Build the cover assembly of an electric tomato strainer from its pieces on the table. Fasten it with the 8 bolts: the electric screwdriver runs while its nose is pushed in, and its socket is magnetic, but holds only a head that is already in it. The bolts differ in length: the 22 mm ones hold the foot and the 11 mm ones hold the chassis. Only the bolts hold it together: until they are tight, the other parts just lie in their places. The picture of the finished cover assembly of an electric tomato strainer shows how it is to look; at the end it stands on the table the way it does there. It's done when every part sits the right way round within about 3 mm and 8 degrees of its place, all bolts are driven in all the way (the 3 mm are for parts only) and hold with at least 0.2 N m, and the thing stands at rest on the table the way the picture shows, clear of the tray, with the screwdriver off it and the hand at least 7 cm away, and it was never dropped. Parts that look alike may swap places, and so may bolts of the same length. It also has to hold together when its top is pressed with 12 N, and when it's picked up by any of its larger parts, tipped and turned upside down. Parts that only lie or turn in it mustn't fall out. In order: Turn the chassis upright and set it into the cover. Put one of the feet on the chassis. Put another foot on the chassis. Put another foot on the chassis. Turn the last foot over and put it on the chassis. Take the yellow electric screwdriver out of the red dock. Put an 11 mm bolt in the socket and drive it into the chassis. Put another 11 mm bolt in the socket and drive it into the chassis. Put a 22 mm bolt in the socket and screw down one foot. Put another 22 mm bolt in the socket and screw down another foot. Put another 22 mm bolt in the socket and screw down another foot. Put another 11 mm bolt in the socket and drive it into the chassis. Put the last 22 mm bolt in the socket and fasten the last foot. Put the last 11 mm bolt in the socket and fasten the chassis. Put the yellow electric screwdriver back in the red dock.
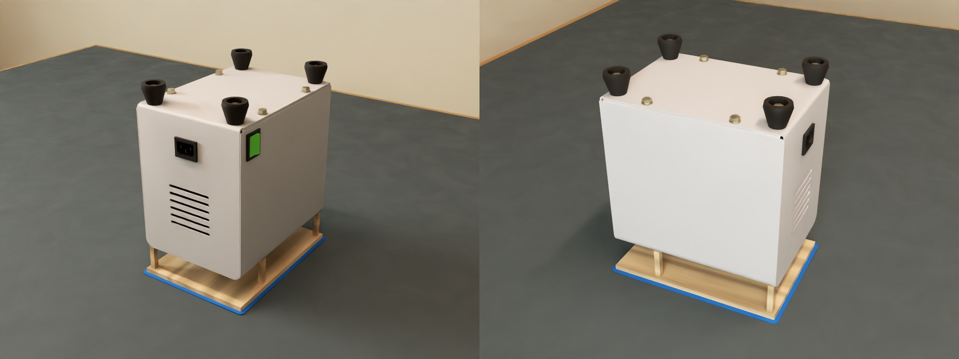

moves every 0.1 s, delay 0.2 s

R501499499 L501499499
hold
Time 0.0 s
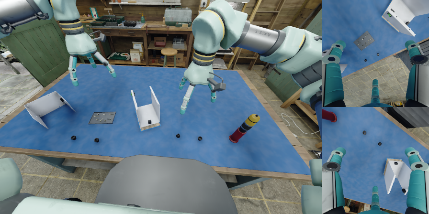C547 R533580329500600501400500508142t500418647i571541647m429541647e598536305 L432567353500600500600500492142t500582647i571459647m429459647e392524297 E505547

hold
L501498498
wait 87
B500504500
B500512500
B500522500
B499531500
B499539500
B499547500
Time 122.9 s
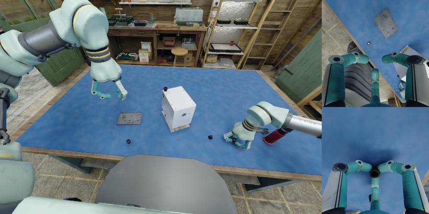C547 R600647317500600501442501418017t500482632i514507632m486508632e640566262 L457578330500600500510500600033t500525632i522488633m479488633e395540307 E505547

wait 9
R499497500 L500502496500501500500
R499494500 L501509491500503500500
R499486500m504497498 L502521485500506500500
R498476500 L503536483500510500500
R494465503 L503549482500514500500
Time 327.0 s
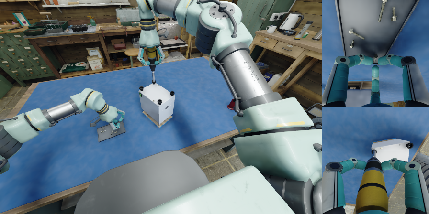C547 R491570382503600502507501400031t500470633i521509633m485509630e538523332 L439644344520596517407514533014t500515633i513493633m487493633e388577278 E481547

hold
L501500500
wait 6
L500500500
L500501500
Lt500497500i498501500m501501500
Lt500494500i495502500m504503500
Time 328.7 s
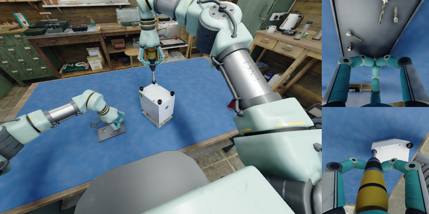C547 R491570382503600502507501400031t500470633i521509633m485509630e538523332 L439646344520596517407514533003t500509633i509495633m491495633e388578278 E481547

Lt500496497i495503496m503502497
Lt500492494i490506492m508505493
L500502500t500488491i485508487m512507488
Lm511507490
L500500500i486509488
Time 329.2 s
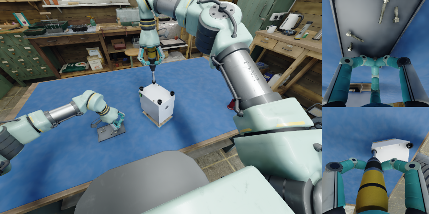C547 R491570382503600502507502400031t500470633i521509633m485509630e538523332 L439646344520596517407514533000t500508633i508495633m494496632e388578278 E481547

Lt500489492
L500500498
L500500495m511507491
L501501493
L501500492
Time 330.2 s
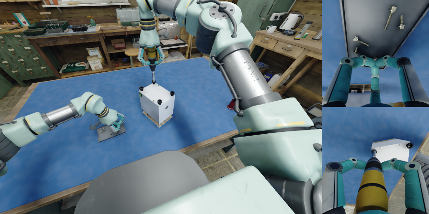C547 R491570382503600502507502400031t500470633i521509633m485509630e538523332 L439646342520596517407514533000t500507633i507495633m494496632e387579276 E481547

hold
hold
hold
Lt500489491
Lm510507492
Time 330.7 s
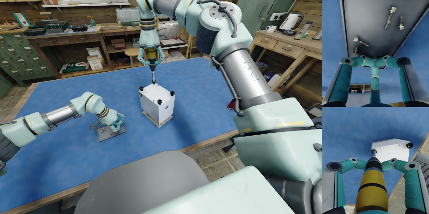C547 R491570382503600502507501400031t500470633i521509633m485509630e538523332 L439646341520596517407514533000t500507633i507495633m494496632e387579276 E481547

Li486510487e503513498
hold
hold
hold
hold
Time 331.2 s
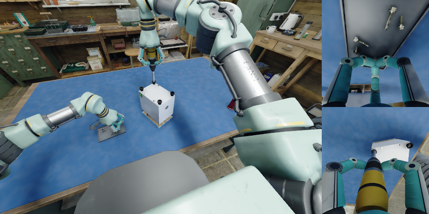C547 R491570382503600502507501400031t500470633i521509633m485509630e538524332 L439646341520596517407514533000t500507633i507495633m494496632e387581275 E481547

hold
hold
hold
Lm510507493
hold
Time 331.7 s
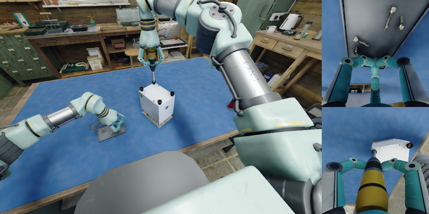C547 R491570382503600502507502400031t500470633i521509633m485509630e538524332 L439646341520596517407514533000t500507633i507495633m494496632e387582275 E481547

hold
hold
Lt500488491
hold
hold
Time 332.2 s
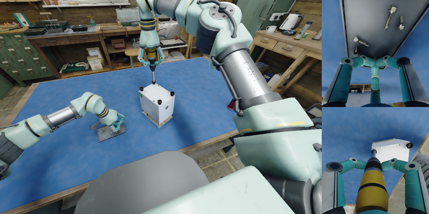C547 R491570382503600502507502400031t500470633i521509633m485509630e538524332 L439646341520596517407514533000t500507633i507495633m494496632e387582275 E481547

hold
Lm509507493
hold
hold
Li486510486
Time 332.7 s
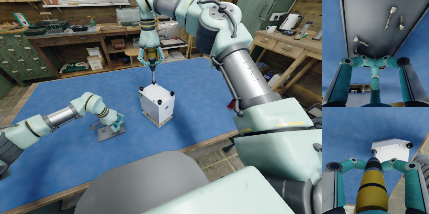C547 R491570382503600502507502400031t500470633i521509633m485509630e538524332 L439646341520596517407514533000t500507633i507495633m494496632e387582275 E481547

hold
hold
hold
Lm509506494
hold
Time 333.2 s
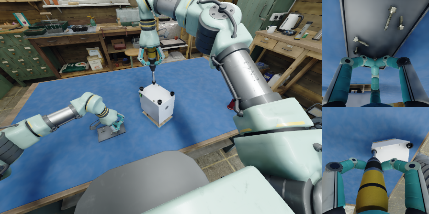C547 R491570382503600502507502400031t500470633i521509633m485509630e538524332 L439646341520596517407514533000t500507633i507495633m494496632e387582275 E481547

Lt500488490
hold
hold
hold
hold
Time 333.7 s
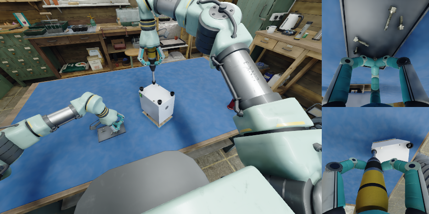C547 R491570382503600502507502400031t500470633i521509633m485509630e538524332 L439646341520596517407514533000t500507633i507495633m494496632e387582275 E481547

R501513499
R501511499 L501498500i486511486
R501509499 L501494500
R501504499 L500484500m508506495
R501498499 L500473499501503500500
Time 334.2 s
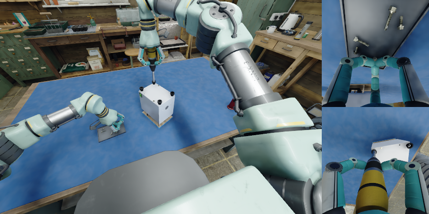C547 R491570382504600502507501400031t500470634i521509633m485509630e538523332 L439646341520596517407514533000t500507633i507495633m494496632e387582275 E481547

R501494499 L503465496504512499500
R501489498m516491489 L506463492507522499500
R501485497i479489485 L508465489511531499500
R500477495500499501500m517491488 L508470489513536499500
R499465489501496501500t500516490 L508474489515539498500
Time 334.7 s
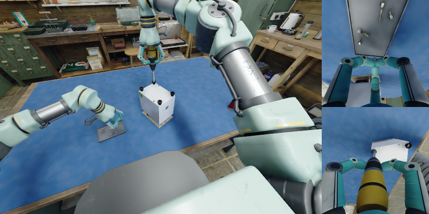C547 R491569381504600500507500400030t500471634i520510633m484509631e537522330 L440635339524595518413513548000t500507633i507495633m494496632e384576273 E481547

R497460479501490501500 L508477488516539498500t499488490
R494462465500479500500 L507479489518539499500t499488490
R491467454500468500500m517492487 L508480490519538499500t499488490
R489474448500461500500 L507482490521537500500
R488479448500458501500 L507483490521537500500i486511485
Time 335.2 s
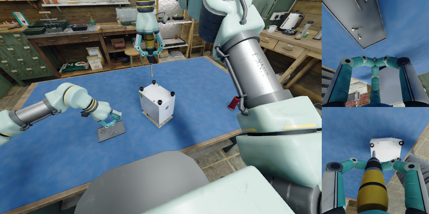C547 R490557376503600501518500402030t500471634i520511633m484508631e537515327 L444625336536591522447500585000t500507633i507495633m494496632e379572268 E481547

R488484451500457501500i480488484 L507484490522536501500
R489487453500456501500 L507484491523536501500
R489489454500456500500m518492487 L507484490525535501500
R490490453500456500500 L508484490526534502500
R489492450500457500500i480487484 L508485489527533502500
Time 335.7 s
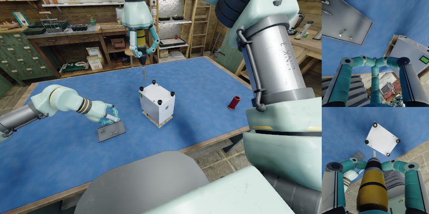C547 R484548354502600503575501434030t500471634i520511633m484509631e545506323 L447618332550583527503467594000t500507633i507495633m494496632e374571262 E481547

R489494448500457500500 L508485490527533503500t499488489
R488499446500460500500e497500498 L508485491528532503500t499488489
R488504449500465500500 L509485492529531503500t499488490m507506496
R490510456500476500500 L510485491530530503500t499488490
R492513467500486500500t500516491 L510484491531529503500t499488489
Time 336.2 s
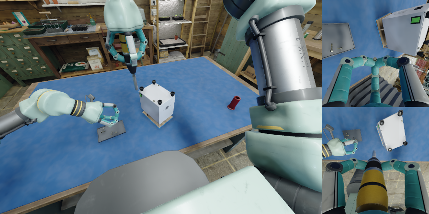C547 R479546333500600504599500490030t500471634i520510633m484509631e547502320 L450611329561573531544436563000t500507633i507495633m494496632e371572256 E481547

R495513479 L510484490532528504500t499488489
R498510488 L511484491533527504500t499488489
Rm518492487 L512483490533527504500t499488489
Ri481487484 L513482490534526504500t499488489e498505492
L514482490535524505500t499488489
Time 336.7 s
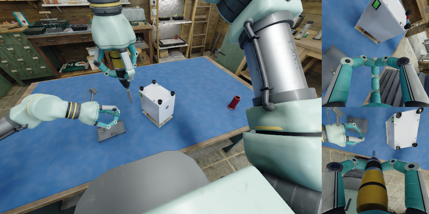C547 R475551322500600504600500507030t500471634i520510633m484509631e545504322 L455604326571561535563423506000t500507633i507495633m494496632e369575251 E481547

L516482490536523505500t499488489
L519481490536522505500t499488489
L522480490534520504500t499488489
L525480493527515503500t499488489
L526483495518509502500t499488489
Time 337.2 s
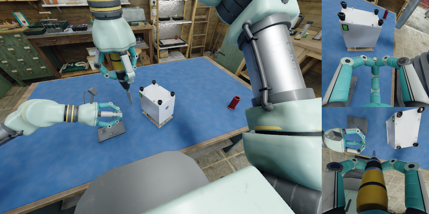C547 R475553322500600504600500507030t500471634i520510633m485509631e545505322 L461597322580548537560440448000t500507633i507495633m494496632e368578248 E481547

R502498499 L521488498510505501500t499487489
L515492500t499487489m507506497
Ri480487484 Lt499487489
Rm518493487 Lt499487489
Lt499487489
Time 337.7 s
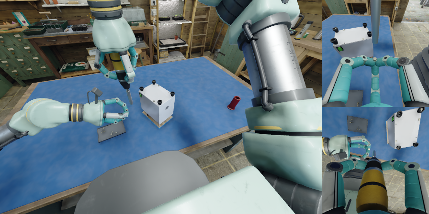C547 R475553322500600504600500507030t500471634i520510633m485509631e545505322 L469591321583542537554454429000t500507633i507495633m494496632e370579251 E481547

Lt499487489
Lt499487489
Lt499487489
Ri480486484 Lt499487489
Lt499487488
Lt499487488
Lt499487488
Lt499487488
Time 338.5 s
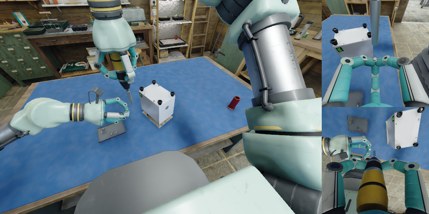C547 R475553322500600504600500507030t500471634i520510633m485509631e545505322 L469591321583542537554454430000t500507633i507495633m494496632e370579252 E481547

Lt499487488
Lt499487488
Lt499487488
Lt499487488m506505496
Lt499487488
Lt499487488
Lt499487489
R500499498 Lt499487489
R498502497 Lt499487489
R495506495 Lt499487489
R492510494500500501500 Lt499487489
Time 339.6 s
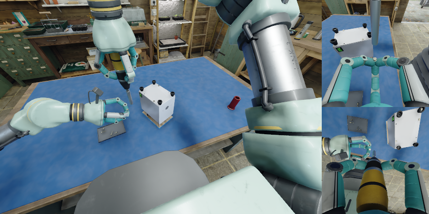C547 R475553322500600504600500507030t500471634i520510633m485509631e545505322 L469591321583542537554454430000t500507633i507495633m494496632e370579252 E481547

R491512494 Lt499487488i486512484
R492512494 Lt499487488
R495509496 Lt499487488
R498505497i480486484m518493486 Lt499487489
R500502498500505501500 L502498499t499487489
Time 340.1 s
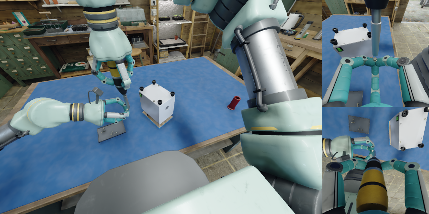C547 R472557320500600504600500507030t500471634i520510633m485509631e542508324 L469591321583542537554454430000t500507633i507495633m494496632e371579252 E481547

R501500498500512501500t500515491 Lt499487488
R501500498500519500500 Lt499487488
R500500498500522500500i480486484 Lt499487488
R500500498500523500500 Lt499487489m507505497
R500499498500524500500 Lt499487489
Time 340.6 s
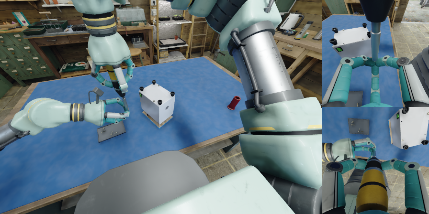C547 R471559319499600504600501496030t500471634i521510633m485509631e541509325 L469592321583542537554454430000t500507633i507495633m494496632e371579252 E481547

R500499498500524500500m517492487 Lt499487488
R500499499500524500500 Lt499487488
R500499499500524500500 Lt499487488
R500499499500524500500 Lt499487488
R500499499500523500500 Lt499487488
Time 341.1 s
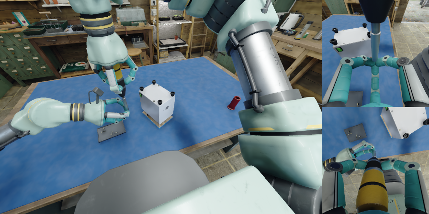C547 R470559319500600504593501462030t500471634i521510633m485509631e539509324 L470592321583542537554454430000t500507633i507495633m494496632e371579252 E481547

R500499499500523500500 Lt499487488
R500499499500523500500 Lt499487488
R500499499500524500500 Lt499487488
R500499499500524500500 Lt499487488
R500499499500524500500 Lt499487488
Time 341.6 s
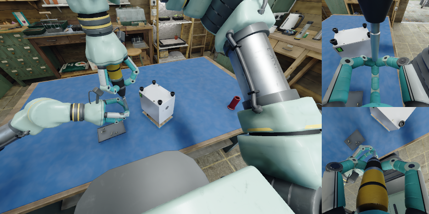C547 R470559319501600503574501433030t500471634i521510633m485509631e538510324 L469592321583542537554454430000t500507633i507495633m494496632e371579252 E481547

R501499499501524500500t500515492 Lt499487488
R501499498501524500500 Lt499487488
R500498498501523500500 Lt499487488
R500498499500523500500e496507502 Lt499487489
R500498499500523500500 Lt499487489
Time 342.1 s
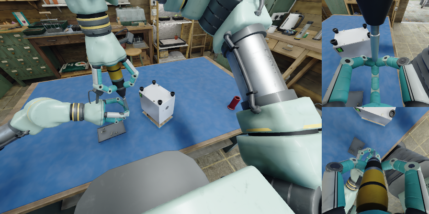C547 R469559319502600502546501411030t500471634i521510633m485509631e537511325 L470591321583542537554454429000t500507633i507495633m495496632e371579252 E481547

R500498500500524501500 Lt499487489
R500497500500524500500 Lt499487489
R500497500500524500500 Lt499487489
R501497499500515500500 Lt499487489
R502498499501502500500 Lt499487489
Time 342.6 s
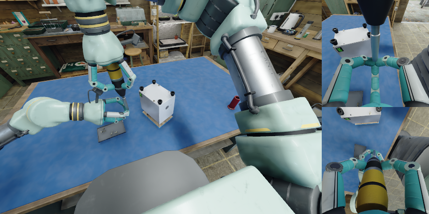C547 R469559319502600501514501401030t500471634i521509633m485509631e536512325 L469591321583542537554454429000t500507633i507495633m495496632e371579252 E481547

R503498499501491500500 Lt499487489
R503498498500486500500 Lt499487489
R502497498500488500500 Lt499487489
R502496499m517492486 Lt499487489
R501495499 Lt499487489
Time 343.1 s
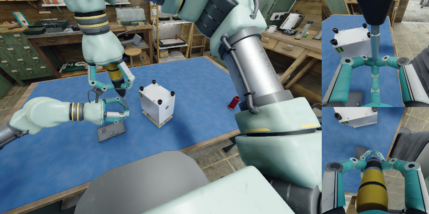C547 R469559319503600502509501400030t500471634i521509633m485509631e536512325 L469591321583542537554454430000t500507633i507496633m495496632e371579252 E481547

R501496499500499500500 Lt499487489
Lt499487489
Lt499487489
Lt499487489
Lt499487489
Lt499487489
Lt499487489i485511484
Lt499487489
Lt499487489
Lt499487488
Rm517491486 Lt499487488
Lt499487488
Lt499487489
Ri480487483 Lt499487489
Lt499487488i485510483
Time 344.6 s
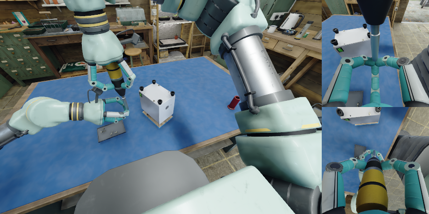C547 R469558319503600502516501401030t500471634i521510633m485509631e536511325 L469590321583542537554454429000t500507633i507496633m495496632e370579252 E481547

Lt499487488
Lt499487488
Lt499487489
Lt499487488
R502498499 Lt499487488
L502500499t499492493i490507490m504503498
Lt500499499i498501499m501501500
R502498499 Lt500501500i501499500m499500500
Lt500503500i502498500m498499500
Lt500505500i504498500m496498500
Lt500507500i505497500m494497500
Lt500505499i505497499
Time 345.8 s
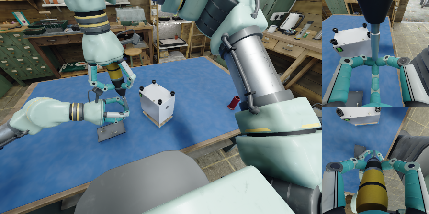C547 R469558319503600502516501401030t500471634i521510633m485509631e536512325 L469591321583542537554454430002t500509633i509495633m493496632e371579252 E481547

Li504498499
Li502499499m498499500
Li500501500
Li499500500
hold
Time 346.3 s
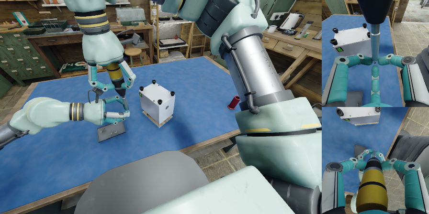C547 R469558319503600502516501401030t500471634i521510633m485509631e536512325 L469591321583542537554454430014t500515632i514492632m487493632e371579252 E481547

R501496499
R501493499
R501489499 L501499499
R502485499 L499500498
R503480499 L496501496
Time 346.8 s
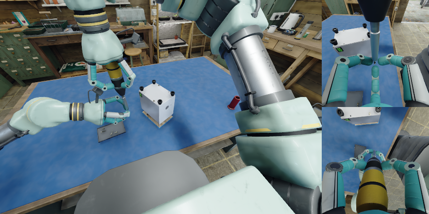C547 R469558319503600502516501401030t500471634i521510633m485509631e536511325 L469591321583542537554454430014t500515632i513492632m487493632e371579252 E481547

R505474501 L491503494
R512471506 L486504492498499500500
R526473516500502500500 L480506492493496499500
R540479525500503500500 L476508493486492499500
R551489533500504500500 L477510496477487497500
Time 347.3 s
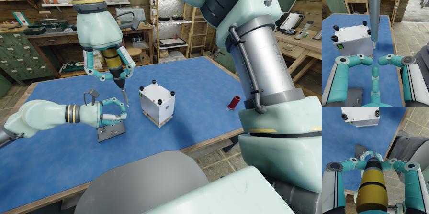C547 R471549320503600502516501401030t500471634i521510633m485509631e537506322 L466592319583542537555454430014t500515632i513492632m487493632e369579249 E481547

R556500535501504500500 L480511499470482496500
R555512534501505500500 L483511500466479495500e496487497
R548520529501504500500 L485511501465477495500
R539526523500503500500 L487511501466475495500
R528525516500502500500 L488511501466474495500
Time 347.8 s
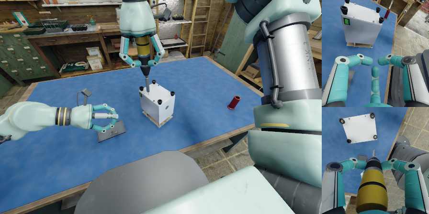C547 R491548334503600502509502400030t500471634i521510633m485509631e555505323 L456597318577552537563430466014t500515632i513492632m487493632e366576243 E481547

R517520509 L489510502467473495500
R508512503 L490509503468472495500
R502506500 L491509503469471495500
L492509503470470495500
L492510503470470495500
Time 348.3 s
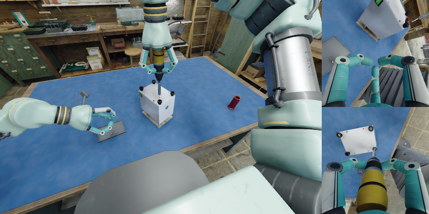C547 R500558340503600502507501400030t500471634i521509633m485509631e566512326 L450603319567564536558423527014t500515632i513492632m487493632e365572244 E481547

L493510503471469495500
L493510503472468495500
L493510503473467496500
L494510504474466496500
L494509504475465496500
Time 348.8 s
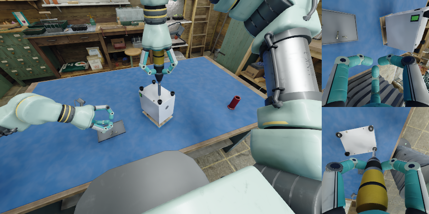C547 R500558340503600502507501400030t500471634i521509633m485509631e566513326 L446608321557575534529443577014t500515632i513492632m487493632e367571247 E481547

L494509503477464496500
L494510503478464496500
L494510502478463497500e506498513
L494510503479462497500
L495509503480462497500
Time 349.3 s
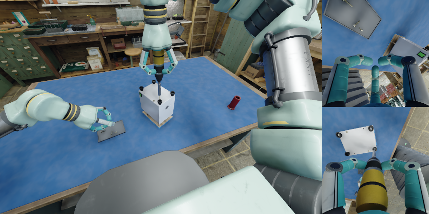C547 R500558340503600502507501400030t500471634i521509633m485509631e566513326 L443613322545583532481474595014t500515632i513492632m487493632e369570252 E481547

L495510503482461497500
L495510503483461497500
L495511504484460498500
L495511504485460498500
L495512504486460498500
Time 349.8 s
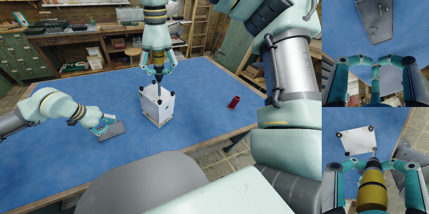C547 R500558340503600502507501400030t500471634i521509633m485509631e566513326 L440618323531590529431501573014t500515632i513492632m487493632e371571257 E481547

L495513503488459499500
L495514504489459499500
L495515504490458500500
L495516505491458500500
L494518505492458500500
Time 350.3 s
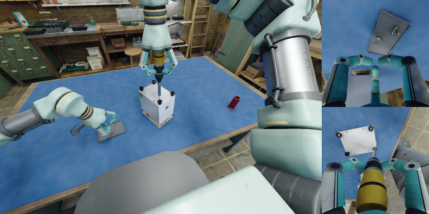C547 R500558340503600502507501400030t500471634i521509633m485509631e566513326 L437624325517595525403512520014t500515632i513492632m487493632e376574263 E481547

L493521505494461500500e512511511
L493524504496468500500
L494524503497477501500
L497519501
L499512500
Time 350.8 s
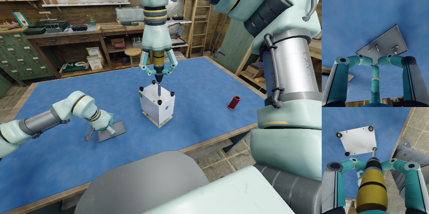C547 R500559340503600502507501400030t500471634i521509633m485509631e566513326 L434634328504598521407512465014t500515632i513492632m487493632e380579267 E481547

hold
hold
Rm517490485
L500499499
hold
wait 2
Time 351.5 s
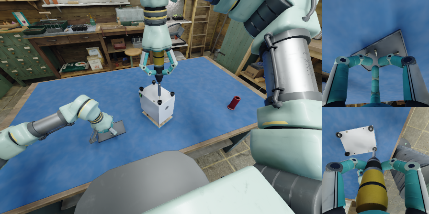C547 R500559340503600502507501400030t500471634i521509633m485509631e566513326 L434639328502598521410511458014t500515632i513492632m487493632e382582268 E481547

hold
hold
hold
hold
hold
Ri480486483
hold
hold
Rt500515492
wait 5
R501498499
R501499498
R502501498
R502503498
R501505498
R500505498
R500505498t500515493
